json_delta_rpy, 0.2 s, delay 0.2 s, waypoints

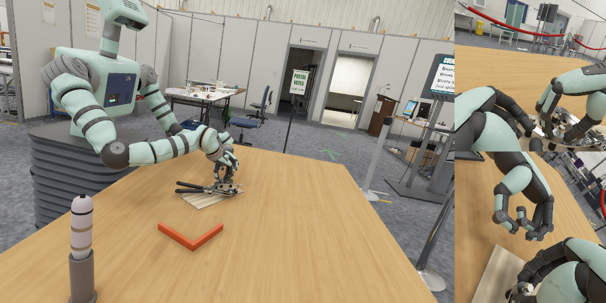R 578 -37 39, 0 0 -100, 76 65 0, 13, tips 13 27 104, 20 53 105, 6 53 105. L 574 16 55, -22 -84 -50, -97 26 0, 5, tips 15 -27 90, 15 -52 92, 5 -36 62. Base. Camera 739 -945 449, -16 94 -30, 97 21 14

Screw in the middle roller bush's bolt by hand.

{"right": {"position": {"x": 0.0, "y": 2.3, "z": -1.0}, "grip": 0.10, "thumb": {"thumb_x": 0.4, "thumb_y": 2.6, "thumb_z": -0.4}, "index": {"index_x": -0.9, "index_y": -2.0, "index_z": 0.0}, "middle": {"middle_x": 0.0, "middle_y": -2.0, "middle_z": 0.0}}, "left": {"grip": 0.05, "thumb": {"thumb_x": 0.2, "thumb_y": -0.5, "thumb_z": 0.1}, "index": {"index_x": -0.1, "index_y": -0.1, "index_z": 0.1}, "middle": {"middle_x": 0.0, "middle_y": -0.1, "middle_z": -0.5}}, "base": {"forward": 0.2, "left": 0.7, "turn_left": 0.0}}
